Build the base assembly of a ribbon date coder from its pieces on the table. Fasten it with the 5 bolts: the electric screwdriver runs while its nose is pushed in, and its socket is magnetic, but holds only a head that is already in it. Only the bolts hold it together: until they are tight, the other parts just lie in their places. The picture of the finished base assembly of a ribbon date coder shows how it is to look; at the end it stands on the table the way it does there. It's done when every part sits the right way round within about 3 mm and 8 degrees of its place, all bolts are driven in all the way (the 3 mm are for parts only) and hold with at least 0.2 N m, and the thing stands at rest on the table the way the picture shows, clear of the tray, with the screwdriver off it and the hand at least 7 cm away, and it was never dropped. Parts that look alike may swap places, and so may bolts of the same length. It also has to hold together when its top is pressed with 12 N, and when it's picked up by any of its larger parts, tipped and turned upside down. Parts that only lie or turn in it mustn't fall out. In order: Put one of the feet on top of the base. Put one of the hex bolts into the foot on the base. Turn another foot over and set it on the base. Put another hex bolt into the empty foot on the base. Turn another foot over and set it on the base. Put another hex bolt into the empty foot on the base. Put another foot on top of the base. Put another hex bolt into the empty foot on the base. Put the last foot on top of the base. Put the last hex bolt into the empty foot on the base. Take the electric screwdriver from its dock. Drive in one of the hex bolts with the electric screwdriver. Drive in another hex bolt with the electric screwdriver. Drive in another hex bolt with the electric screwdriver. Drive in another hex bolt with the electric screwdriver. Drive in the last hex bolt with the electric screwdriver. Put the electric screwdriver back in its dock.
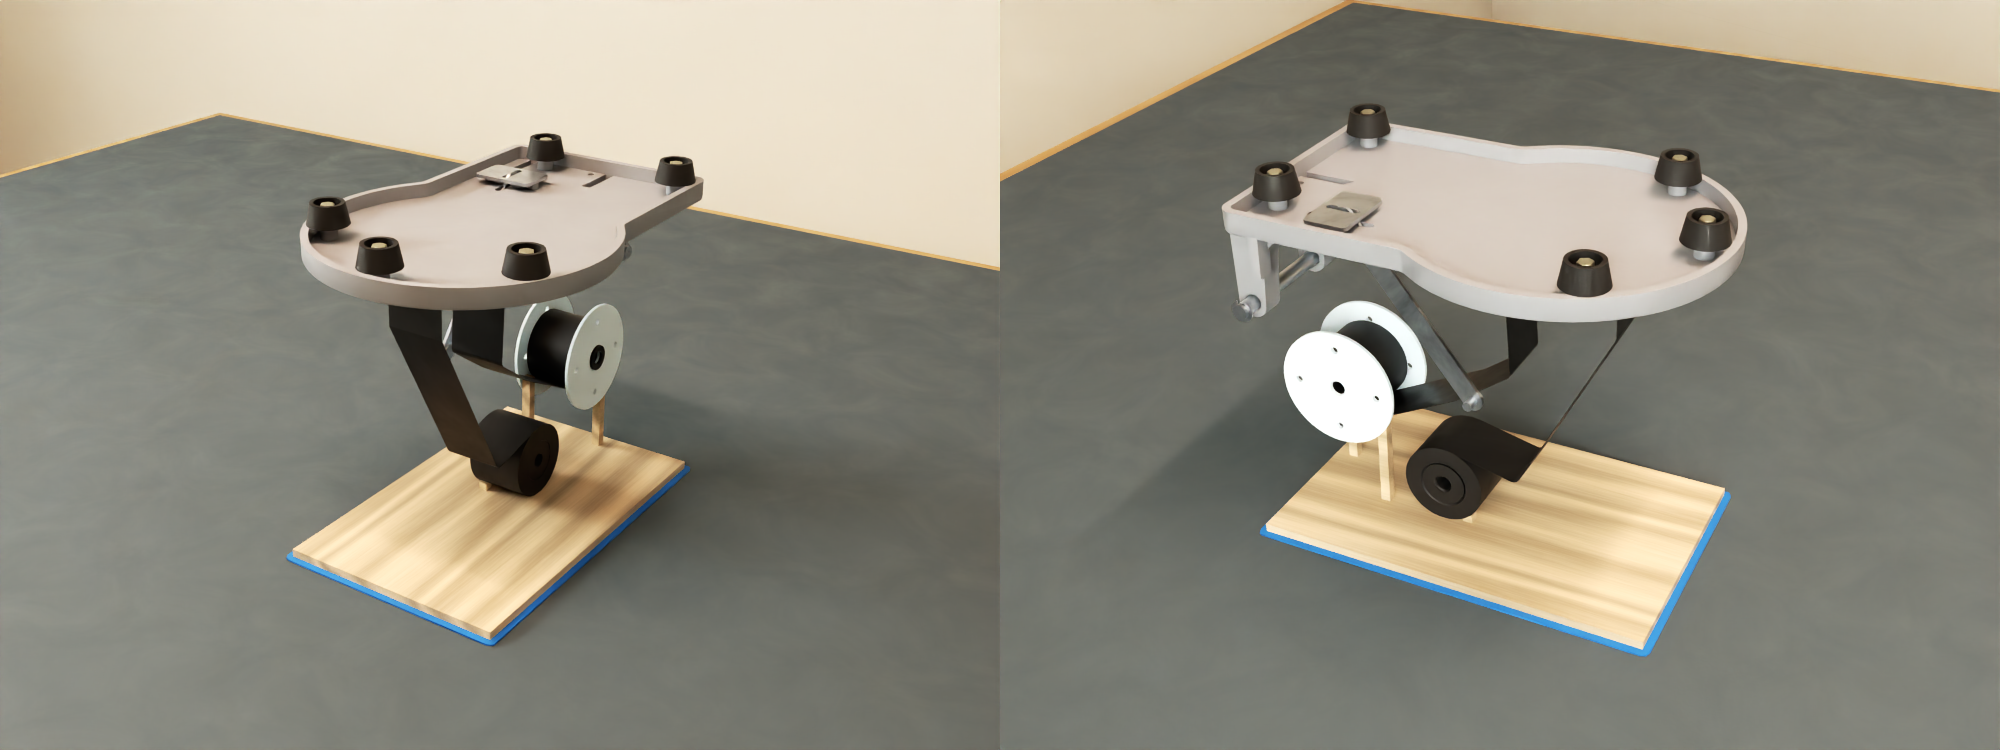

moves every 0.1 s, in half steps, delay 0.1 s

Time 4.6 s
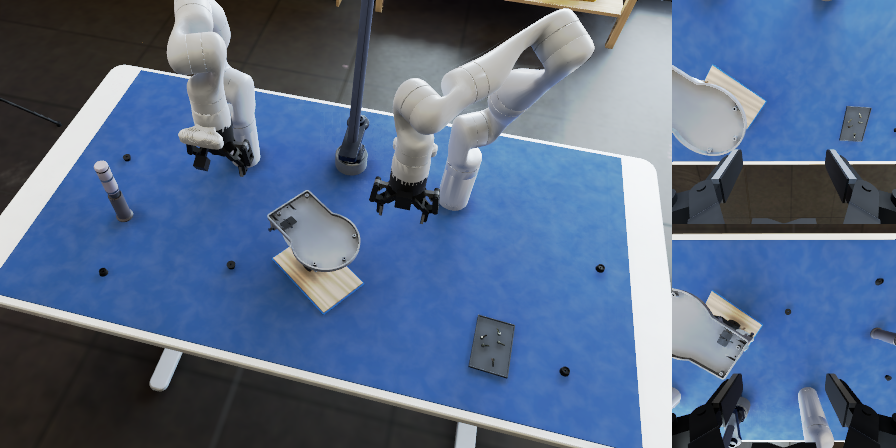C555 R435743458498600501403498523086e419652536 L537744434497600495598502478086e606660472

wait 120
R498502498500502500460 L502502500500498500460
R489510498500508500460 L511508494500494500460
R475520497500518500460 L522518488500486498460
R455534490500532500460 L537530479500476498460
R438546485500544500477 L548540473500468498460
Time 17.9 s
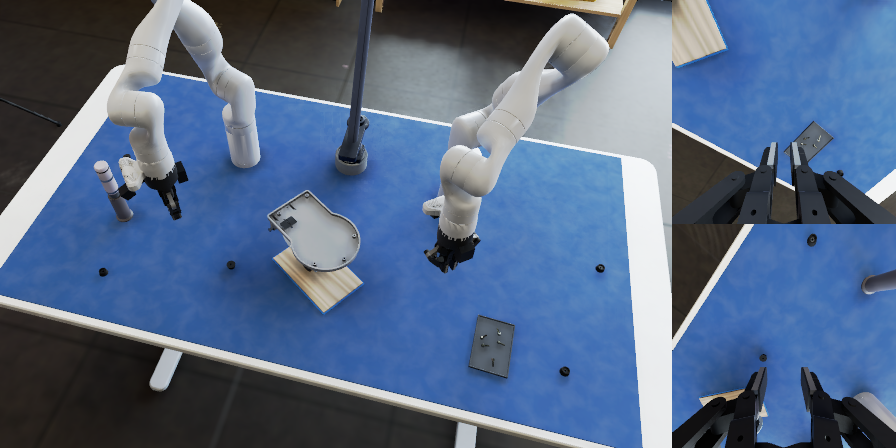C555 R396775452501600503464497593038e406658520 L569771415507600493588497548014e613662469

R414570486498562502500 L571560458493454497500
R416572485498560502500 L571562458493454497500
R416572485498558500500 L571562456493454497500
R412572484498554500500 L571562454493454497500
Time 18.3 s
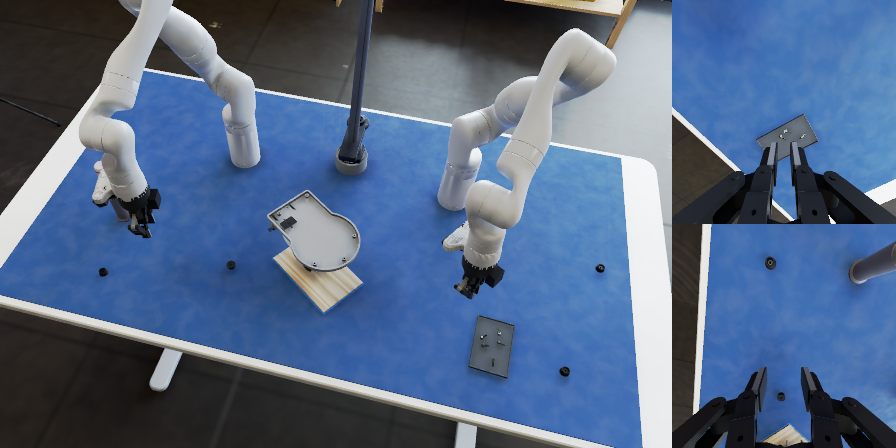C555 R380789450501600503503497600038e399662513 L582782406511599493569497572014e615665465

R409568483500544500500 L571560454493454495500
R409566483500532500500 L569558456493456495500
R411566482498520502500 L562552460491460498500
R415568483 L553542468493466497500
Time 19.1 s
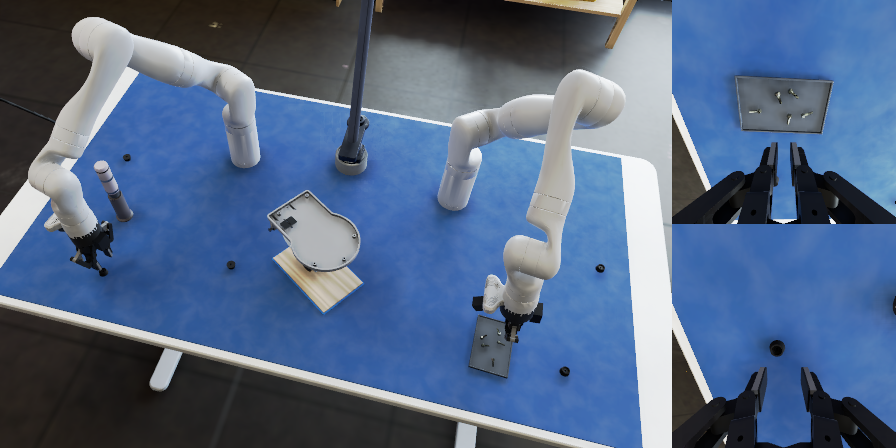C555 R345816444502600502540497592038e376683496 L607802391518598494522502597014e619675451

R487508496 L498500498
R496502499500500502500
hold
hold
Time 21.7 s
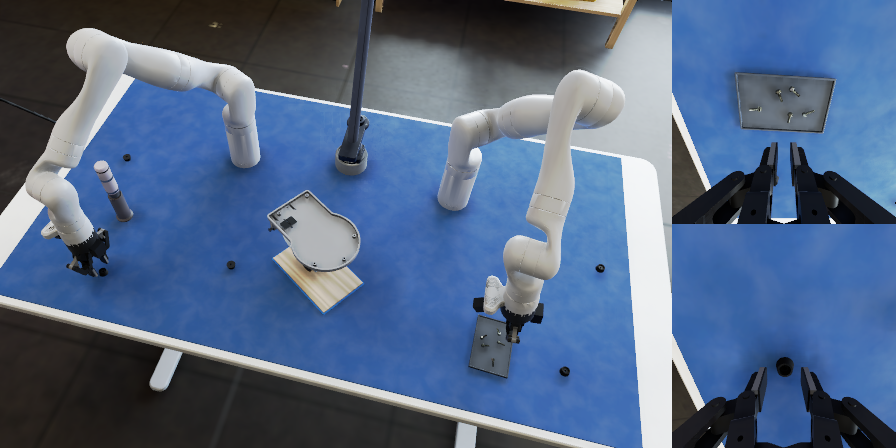C555 R342823443502600502540498592038e374687493 L607803391518598493522502597014e619675451

R504520499
R502510498
R500506500
R500502500
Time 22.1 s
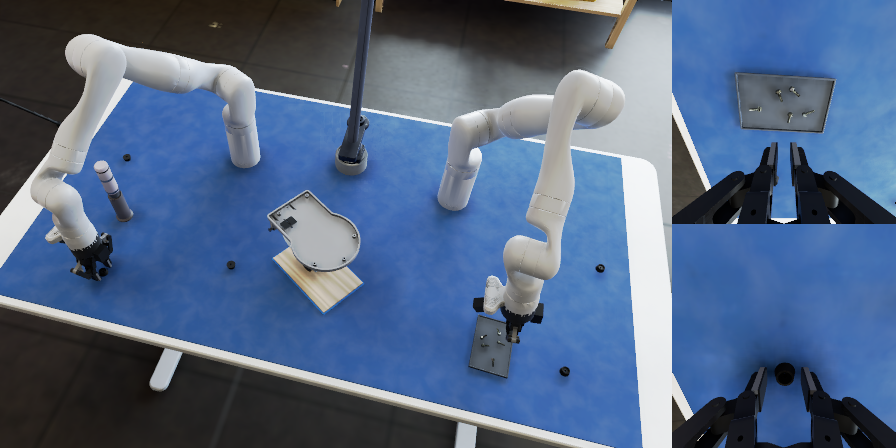C555 R343827443502600502540498592038e373689491 L607803391518598493522502597014e619675451

R500502500500500500462
hold
hold
hold
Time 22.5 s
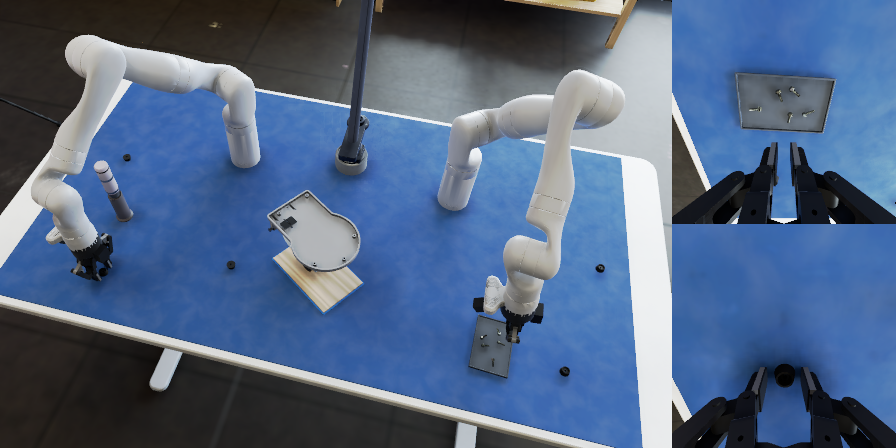C555 R343827443502600502540498592023e373689491 L607803391518598493522502597014e619675451

hold
hold
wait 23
R500496502
R500488502
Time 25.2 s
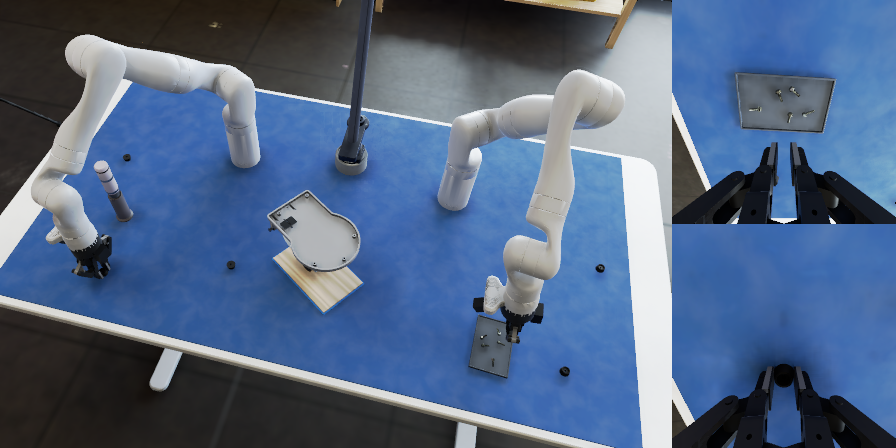C555 R343827443502600502540498592022e373689491 L607803391518598493522502597014e619675451

R504474499
R512456498
R527438501
R542424504
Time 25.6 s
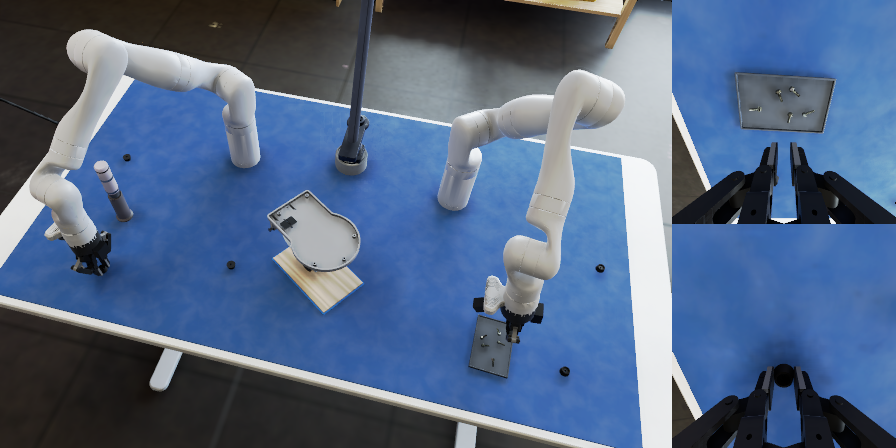C555 R345820444501600502540498592022e376684495 L607803391518598493522502597014e619675451

R552416508
R561416511
R568420514
R574424512
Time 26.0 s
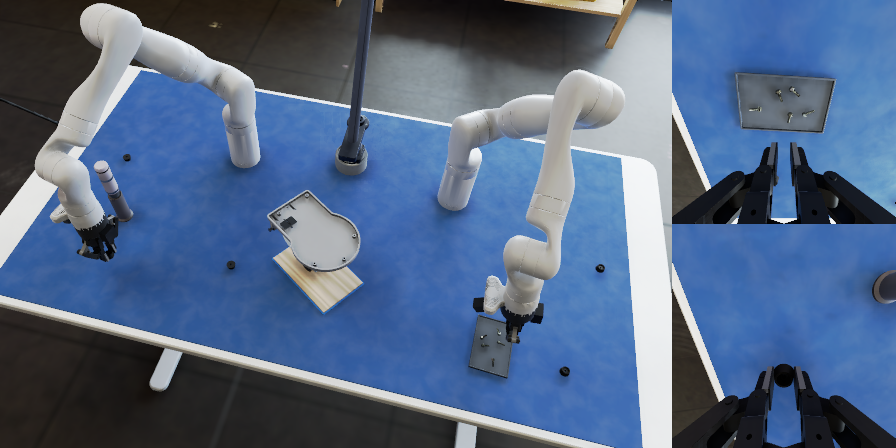C555 R356803446501600501540498592022e388672503 L607803391518598493522502597014e619675451

R578426512
R580426513
R584430515
R586438514
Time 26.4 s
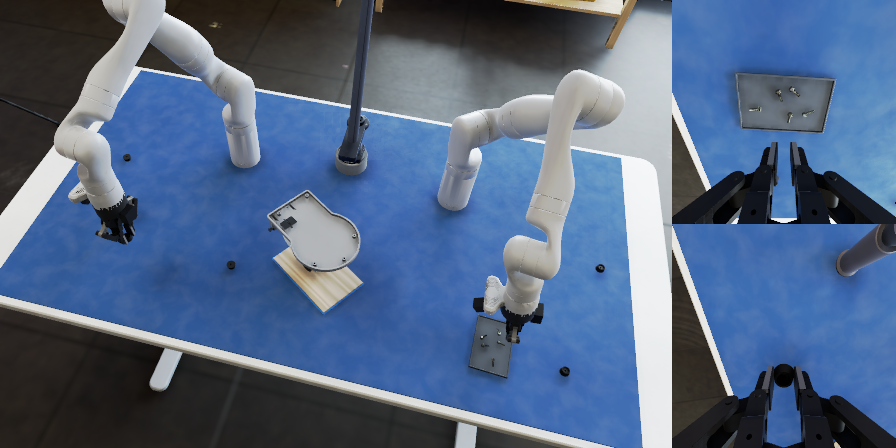C555 R371789448501600502540498592022e397664509 L607803391518598493522502597014e619675451

R590446513
R594450515
R596454514
R599462516
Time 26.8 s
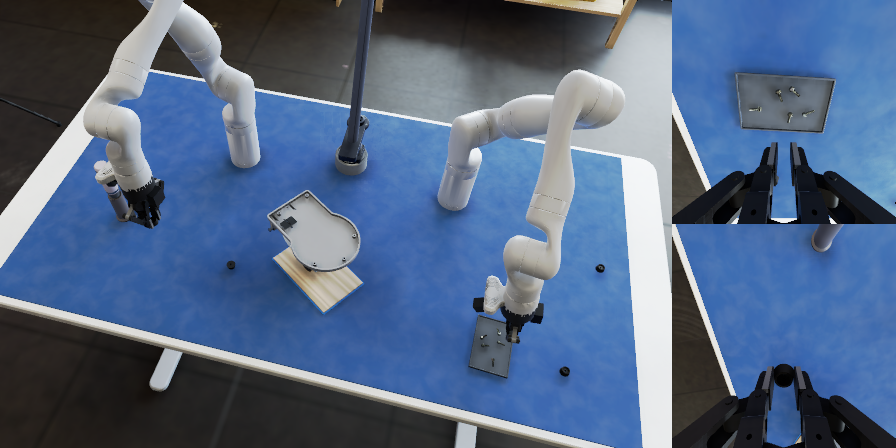C555 R390776451501600502540498592022e409658518 L607803391518598493522502597014e619675451

R602468513
R605476515
R604480513
R605486515
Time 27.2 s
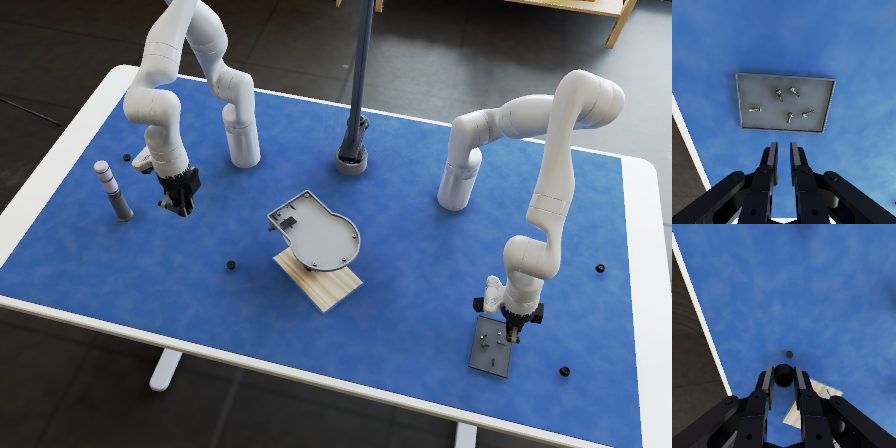C555 R412770455501600502540498592022e418654525 L607803391518598493522502597014e619675451

R607492514
R606496512
R606498510
R606506512
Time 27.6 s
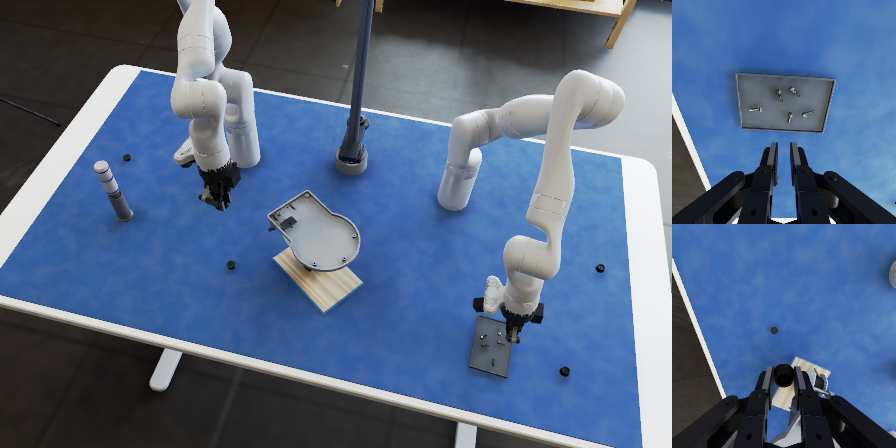C555 R437767458501600502540497592022e424653527 L607803391518598493522502597014e619675451

R602510513
R590514513
R571512511
R549510509500500498500
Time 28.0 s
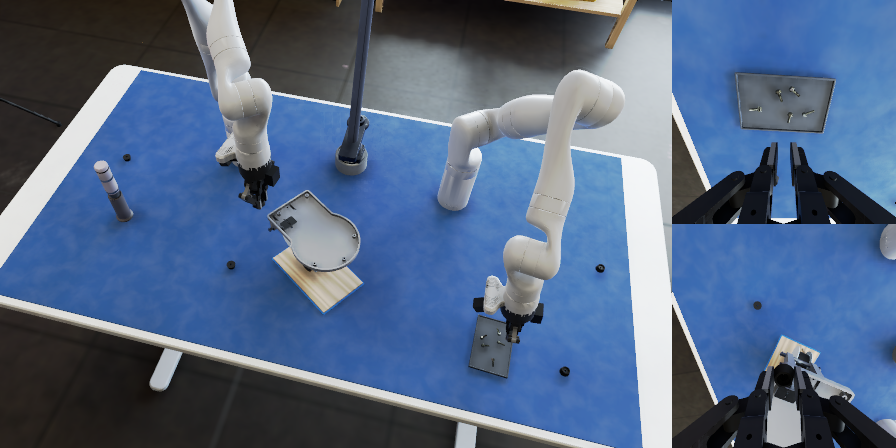C555 R456769461501600502540497592022e427654524 L607803391518598493522502597014e619675451

R527504505
R513502502
hold
hold
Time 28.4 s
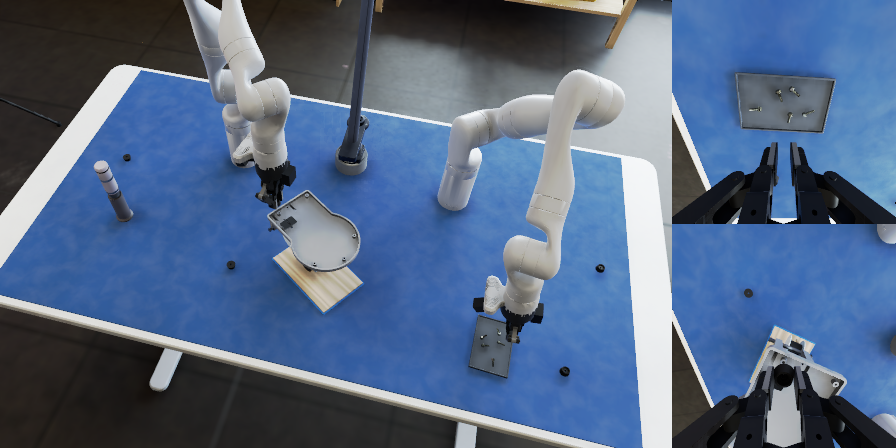C555 R463770462502600502540497592022e429654522 L607803391518598493522502597014e619675451

hold
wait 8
R500504500
R502510500
R502518500
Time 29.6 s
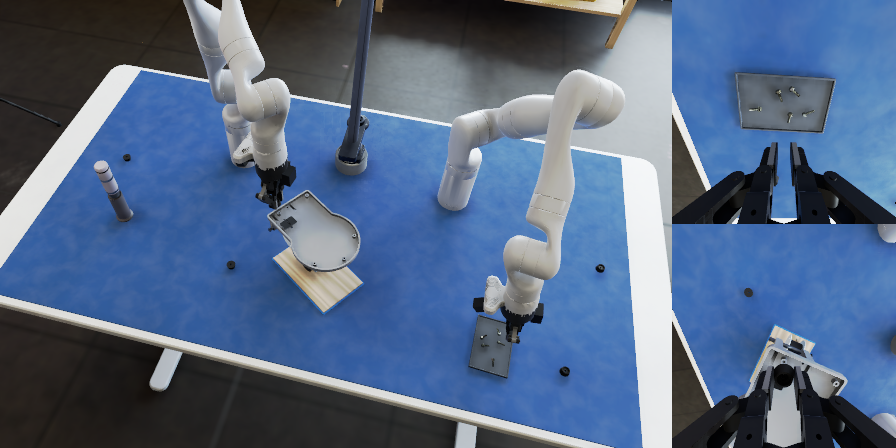C555 R463771462502600502540497592022e429654522 L607803391518598493522502597014e619675451

R502524500
R502528500
R506526497
R504522497
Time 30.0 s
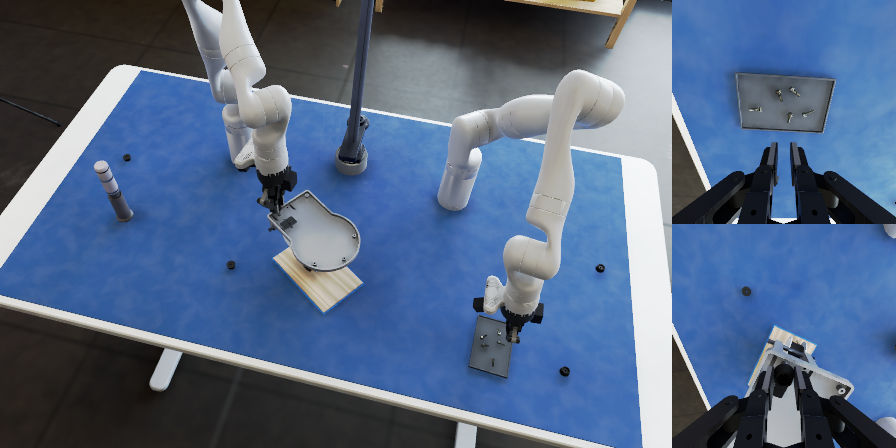C555 R463775462502600502540497592022e429655519 L607803391518598493522502597014e619675451

R502516498
R500510500
R500506500
R500504500
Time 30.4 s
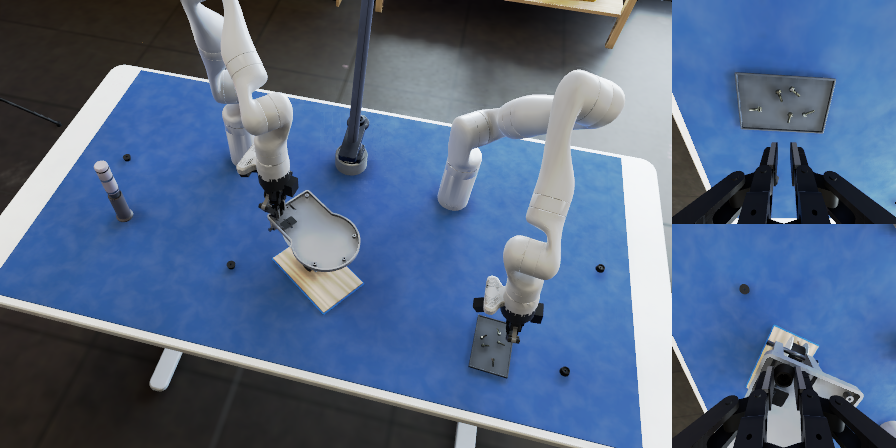C555 R464779462502600502540497592022e430656517 L607803391518598493522502597014e619675451

R500504500
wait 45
R500504500500500500514
R500504500500500500512
hold
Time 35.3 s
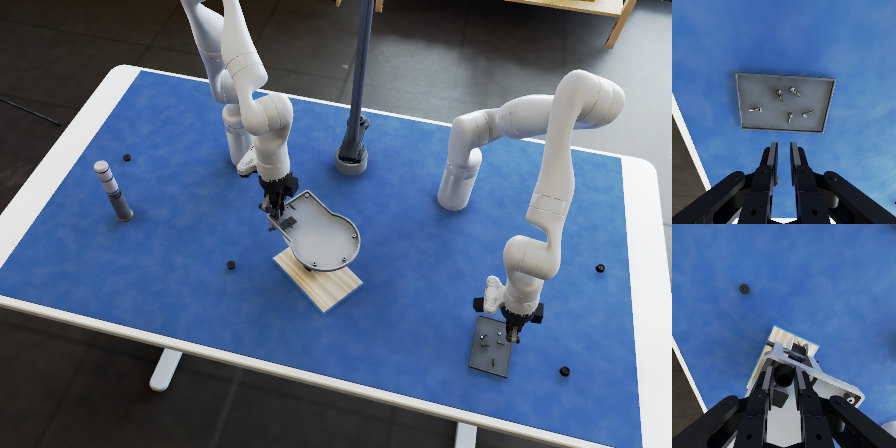C555 R464779461502600502540497592026e430656517 L607803391518598493522502597014e619675451

hold
R500500500
R500494500 L500502500500508500500
R498486498 L498504498500518502500e518508499
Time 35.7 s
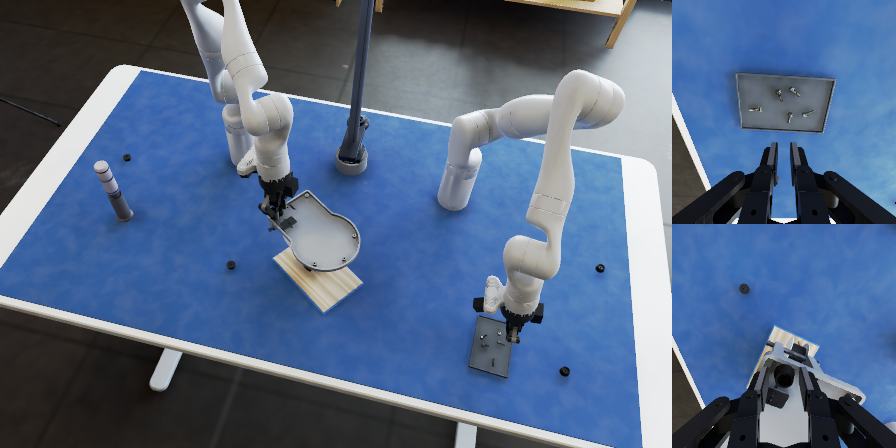C555 R464780461502600502540497592034e430656517 L607803391518598493522502597014e619675451

R488468492 L495510497502530502500
R475454486500500500504 L493514495502542502500
R457442478500502500500 L490516492503552504500
R441436470 L490518492503558504500
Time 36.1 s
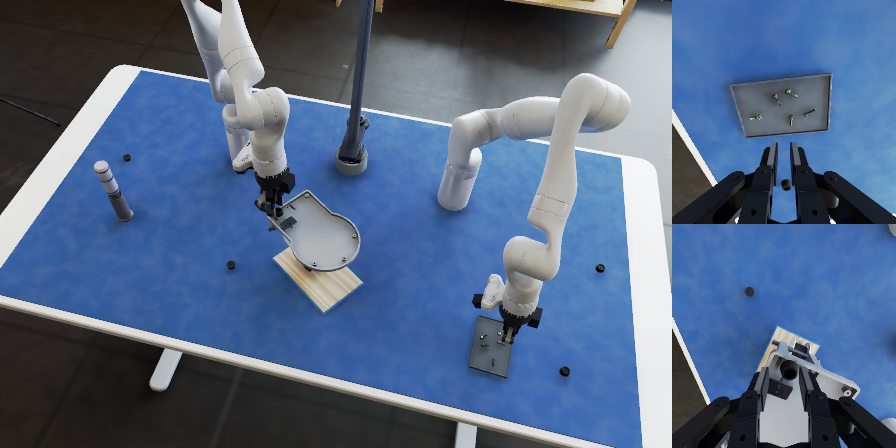C555 R461774460502600502540498592034e429655520 L605805391516598491542502591014e623677450

R427436467 L488518492500562502500
R417440471502502500500 L488516492498564502500
R408444477502504500500 L490516492498564502500
R403444484 L490518492498562500500
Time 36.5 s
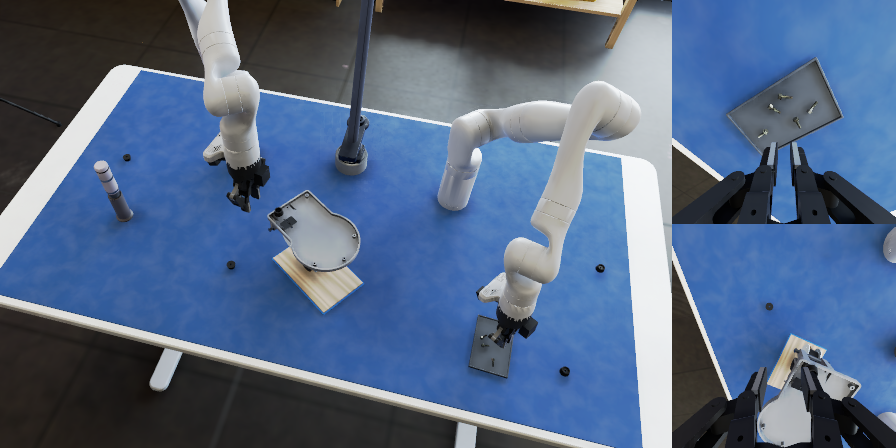C555 R447760454502600502541498591038e425654524 L603808390509599486578502563014e630681449

R400448490500502502500 L488518492498562500500
R400454499500504502500 L488518492498560500500
R396462508 L491516494498554498500
R393466514502502500500 L491512494496546499500
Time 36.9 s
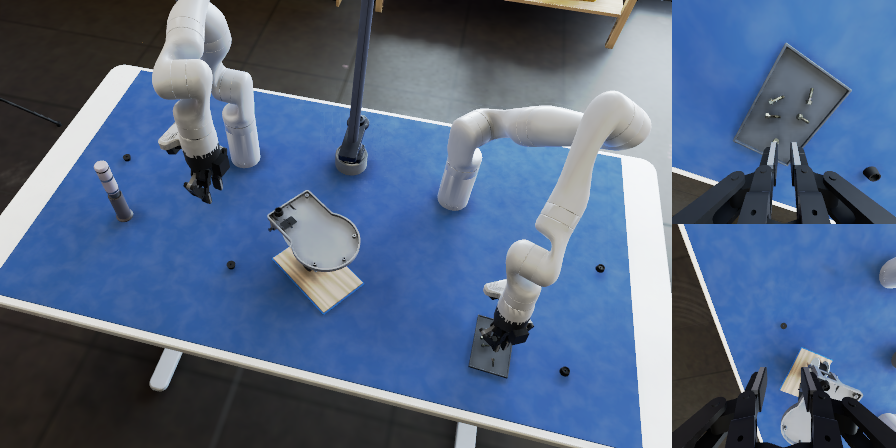C555 R423748452502600501543498590038e421653528 L600812388500598483599503516014e638688448

R392472521502502500500 L495508497496532499500
R393478528500504500500 L498506498498520500500
R397484538 L496502499500510500500
R400490543
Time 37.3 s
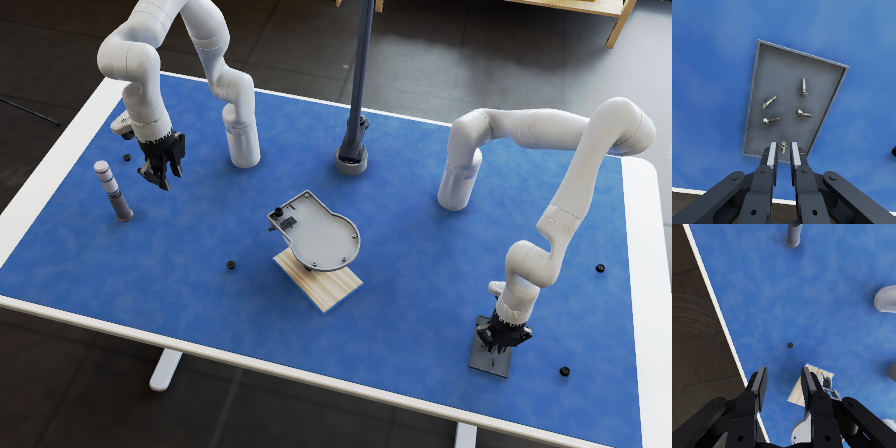C555 R403743456502600502545497589038e419653531 L599814388497598481600502495014e641690448

R401498549502502500500
R402506553502504502500 L500500500
R405510557500504502500
R410514562
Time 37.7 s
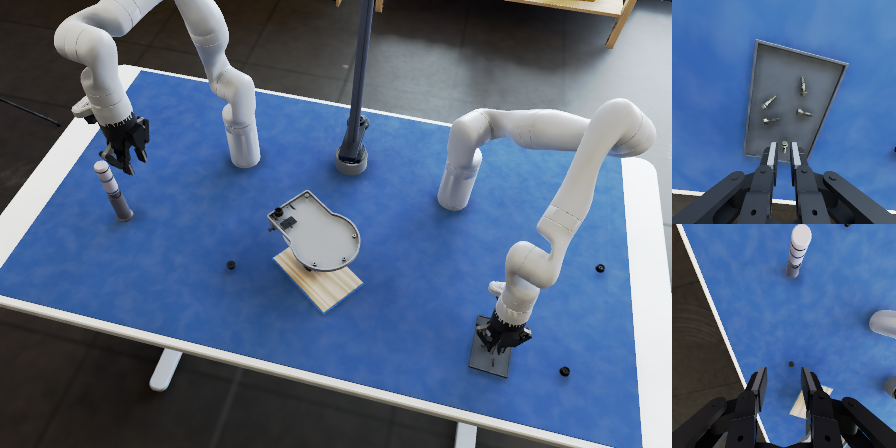C555 R380742467502600502546497589038e416652536 L599814388497598481600502494014e641690447

R411522566500502500500
R417528567500504500500
R419534568
R426538571
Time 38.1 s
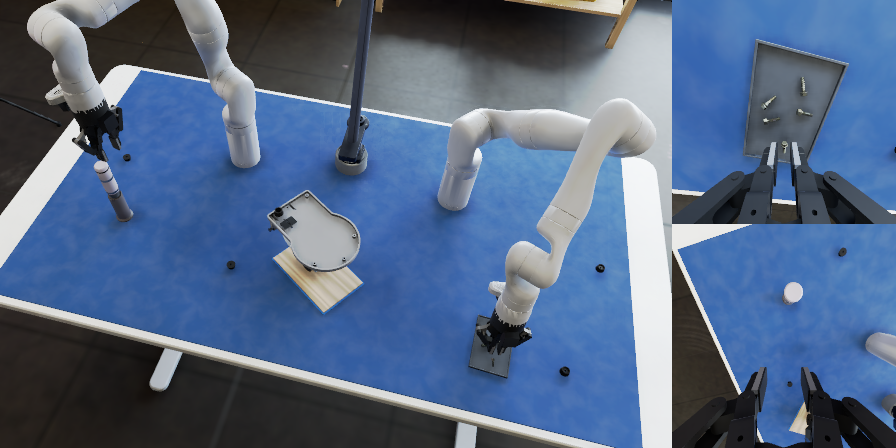C555 R361747481502600501548498588038e413652538 L599814388497598481600502494014e641690447

R431548576500502502500
R439556577500504502500
R444562578
R449564575500502500500
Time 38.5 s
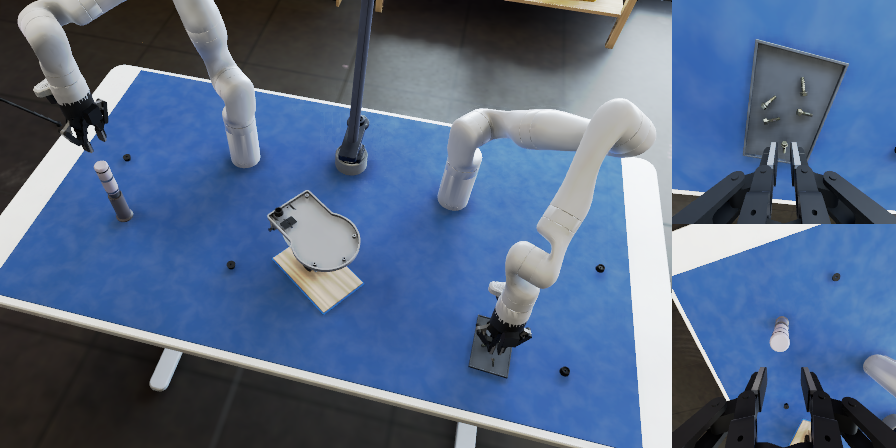C555 R348756495502600501549498587038e411653539 L599814388497598481600502494014e641690447

R455566576500502500500
R461570575500504502500
R467574575500504502500
R473576574
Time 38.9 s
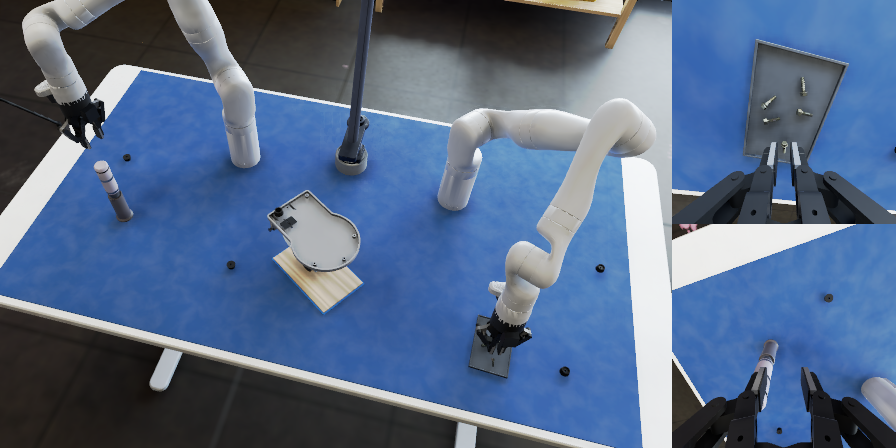C555 R337773513502600501551498586038e402655539 L599814388497598481600502494014e641690447

R480580575500502500500
R483582572500502502500
R489586571500504502500
R497588568
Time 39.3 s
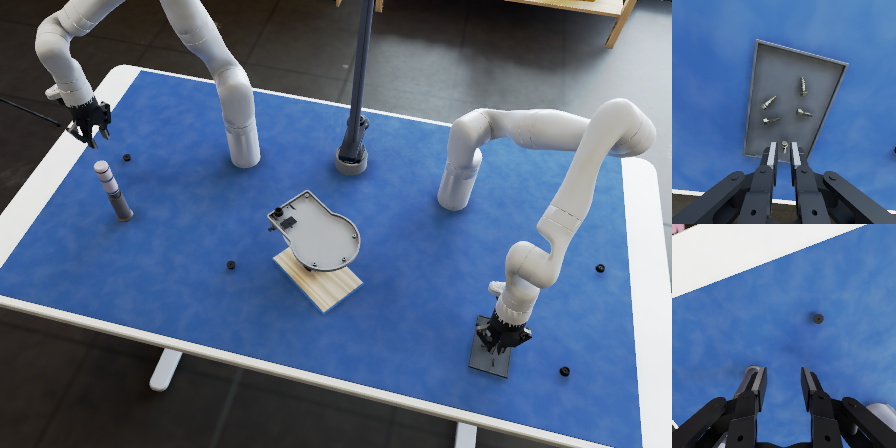C555 R333788527502600502552497585038e395657540 L599814388497598481600502494014e641690447

R500588565
R503584560500502500500
R504576554500504502500
R507564546
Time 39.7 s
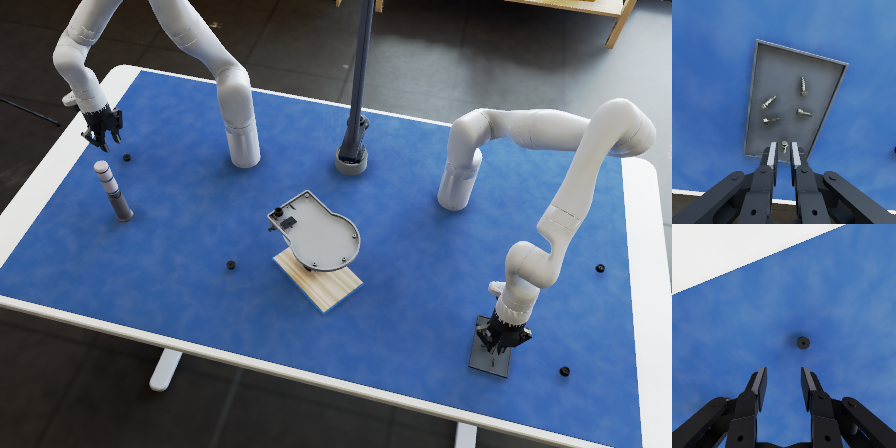C555 R332807541502600502554497584038e383662543 L599814388497598481600502494014e641690447

R506546531
R504528520
R501512508
hold
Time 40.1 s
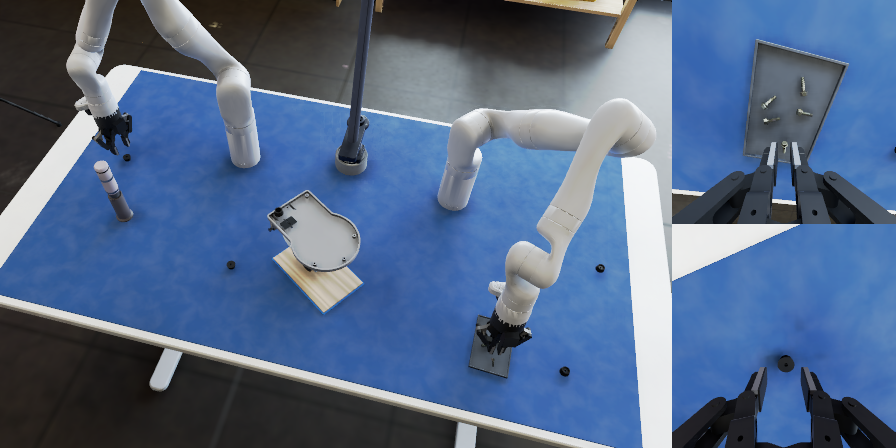C555 R334818549501600502555498583038e375666547 L599814388497598481600502494014e641690447

hold
hold
R500500500
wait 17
L500500500500498500500
L500500502500492500500
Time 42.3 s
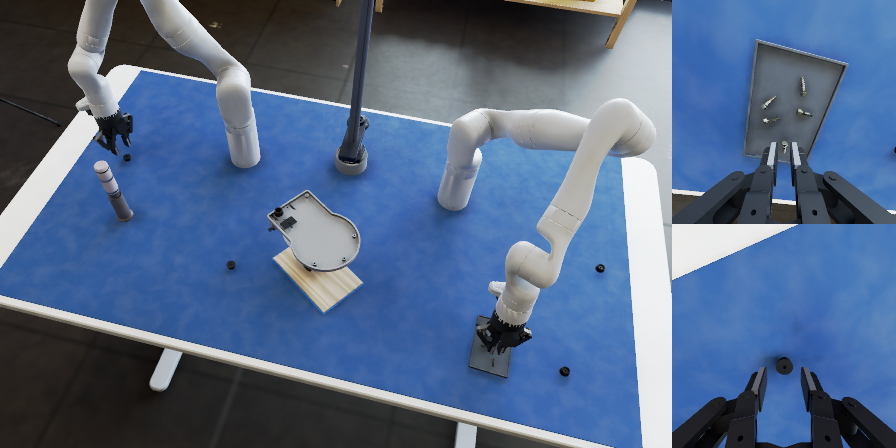C555 R334818549501600502555498583038e375666547 L599814388497598481600502494014e641690447

L501500506500484500500
L502500510502470502500
L502500512502456502500
L505500515502444500500e445466500
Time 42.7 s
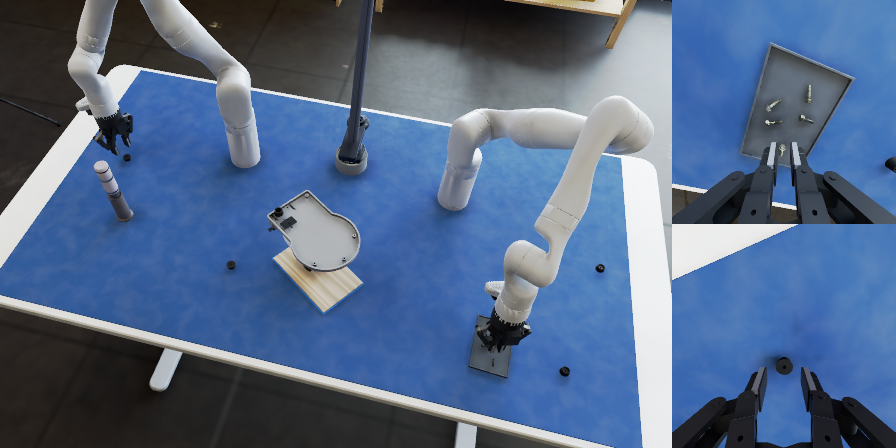C555 R334818549501600502555498583038e375666547 L600814389499598482599503511014e639688448

L505500517502436500500e418452499
L503498518502434500500e406452499
L505496517502434500500e405458502
L503498518500434498500e405466502
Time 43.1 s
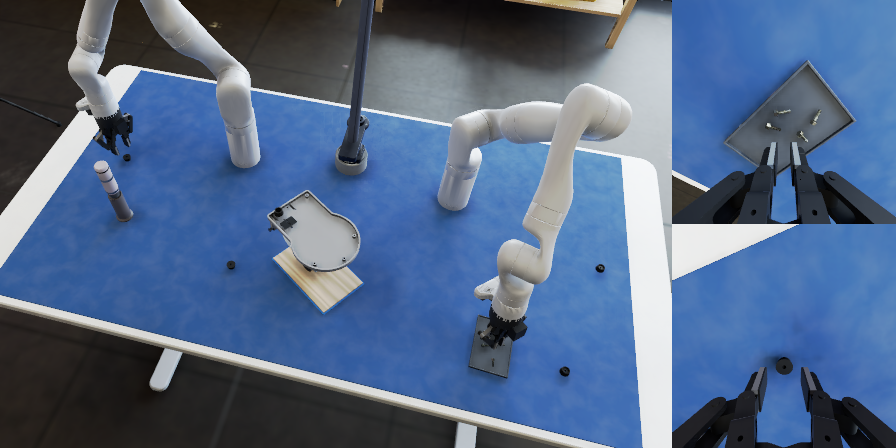C555 R334818549501600502555498583038e375666547 L600814392507599485583502555014e624680447

L505498517498436498500e411474501
L503498516498444498500
L505498513500452498500
L502502510500466498500
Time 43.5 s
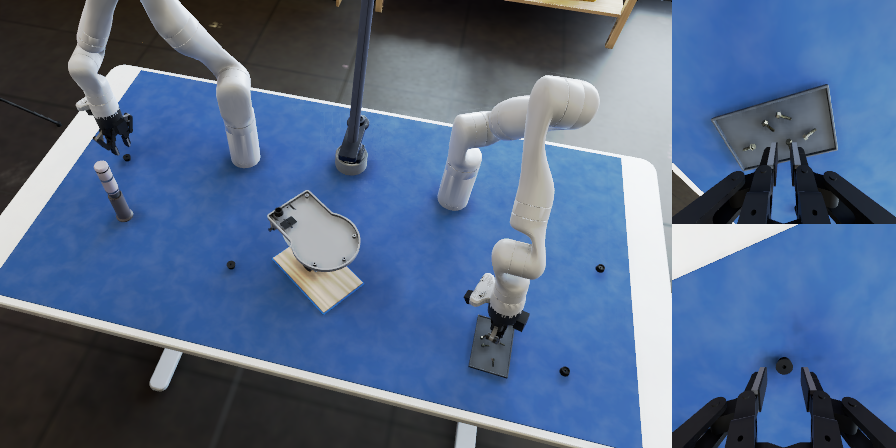C555 R334818549501600502555498583038e375666547 L602814395514598489551502586014e606674448

L501500504498478498500
hold
hold
L500502502
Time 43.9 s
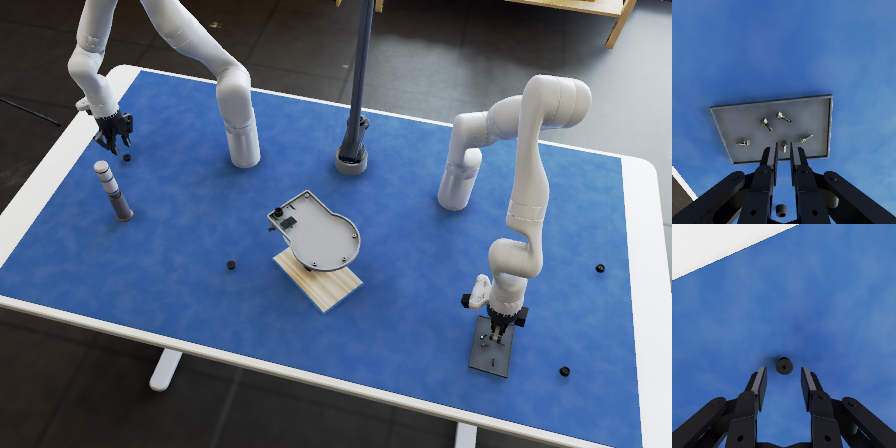C555 R334818549501600502555498583038e375666547 L602814396516598490538503592014e602674448

hold
hold
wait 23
L500506500
L500512498
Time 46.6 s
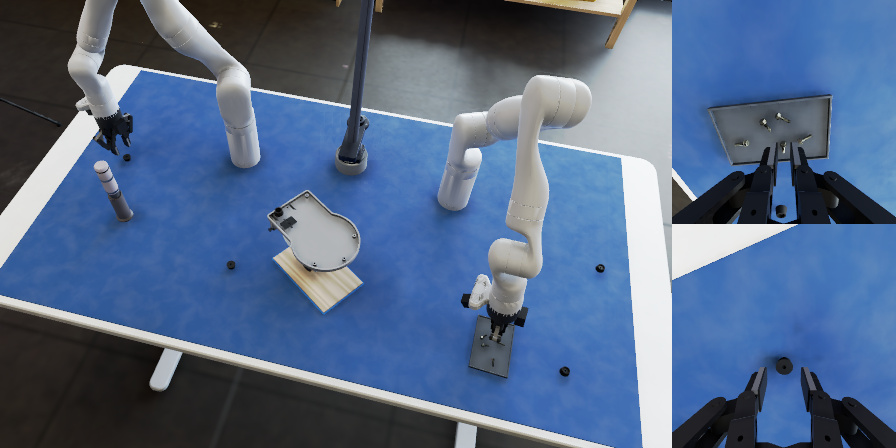C555 R334818549501600502555498583038e375666547 L602814396516598490539503592014e602674447

L498520500
L498520500500498500500
L500520502
L500518500
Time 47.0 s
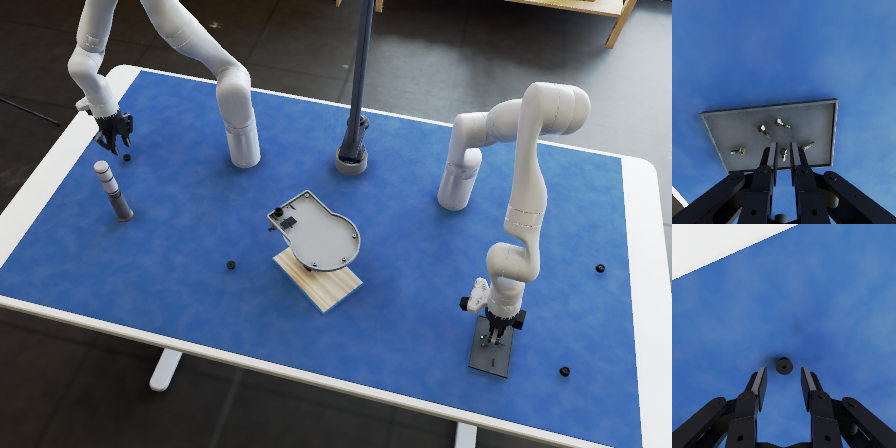C555 R334818549501600502555498583038e375666547 L602819396516598490538503592014e602676444

L500514500
L498508500
L500506500
L500508500
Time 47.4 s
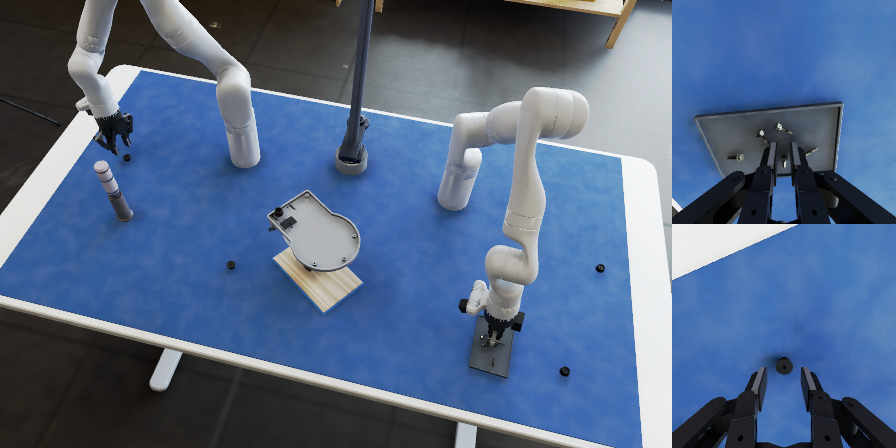C555 R334818549501600502555498583038e375666547 L602820396516598490538503592014e601677443

hold
L500508502
hold
hold
hold
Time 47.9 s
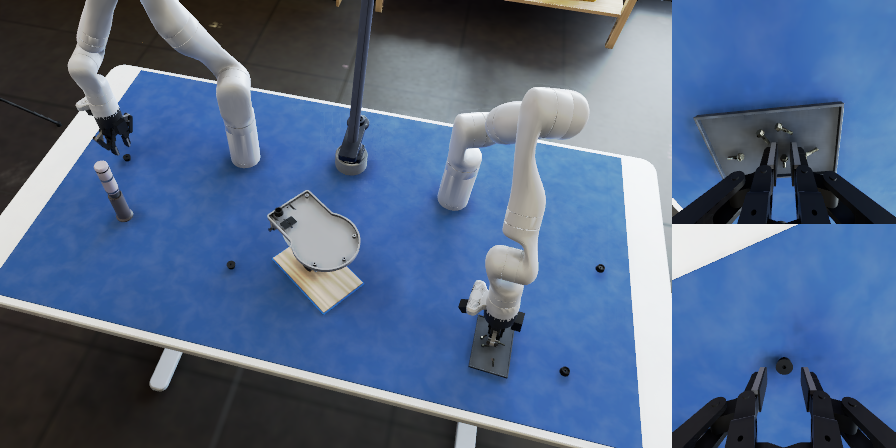C555 R334818549501600502555498583038e375666547 L602820396516598490538503592014e602677443

hold
hold
L500508502502500500486
hold
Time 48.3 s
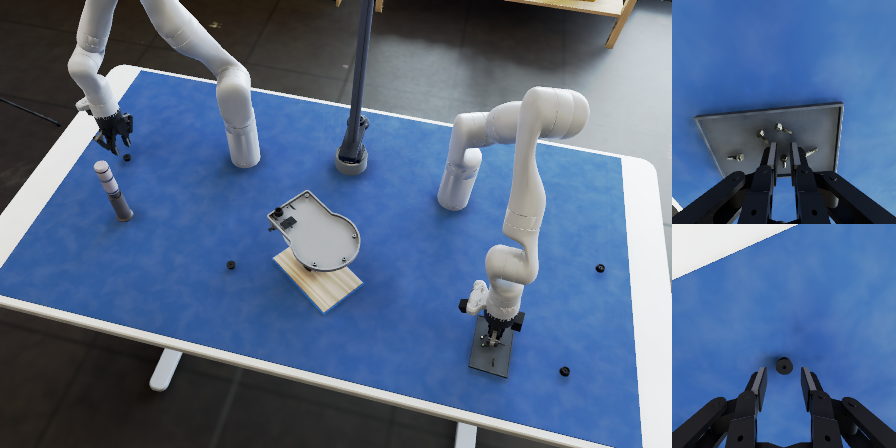C555 R334818549501600502555498583038e375666547 L602820396516598490538503592014e602677443

hold
hold
hold
hold
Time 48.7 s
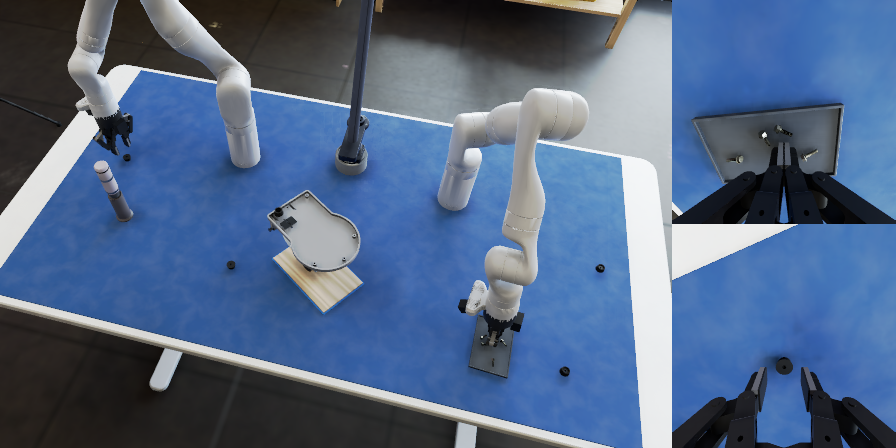C555 R334818549501600502555498583038e375666547 L601821396516598491538503592000e601677443

hold
hold
hold
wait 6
L502504500500500498514
